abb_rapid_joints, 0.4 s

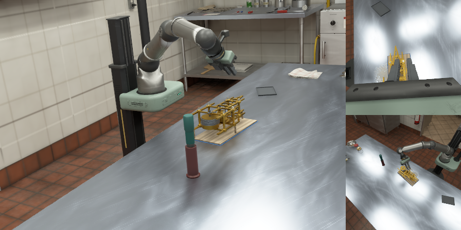R joints 35 55 -4 41 43 103 66, 631 -258 1013, 14 67 -73, 98 -18 2, 15. Torso joints 430. Base. Camera 1361 -1872 1443, -51 80 -32, 85 51 -9
MoveAbsJ [34.6,54.5,-4.2,40.9,42.7,103.4,65.6], vmax, fine, tool0;
g_MoveTo 15.3;
Set_torso [430.4];
Set_base [0.0,0.0,0.0];

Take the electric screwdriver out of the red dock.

MoveAbsJ [34.7,54.6,-4.2,40.8,42.7,103.4,65.7], vmax, fine, tool0;
Set_base [-0.9,-78.2,0.0];
